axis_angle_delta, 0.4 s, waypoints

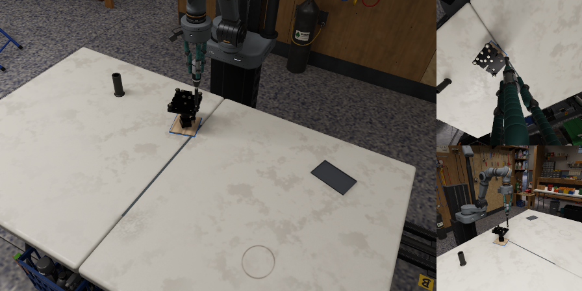R 529 97 315, 0 0 -100, -14 99 1, 32. Base. Camera 1547 648 1098, -65 -29 -71, -44 90 4

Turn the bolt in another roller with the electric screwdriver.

position: 0.3 -0.2 0.0; rotation: 0.71 -0.62 0.33 0.1; gripper: 0.1
base: 0.0 0.0 0.0
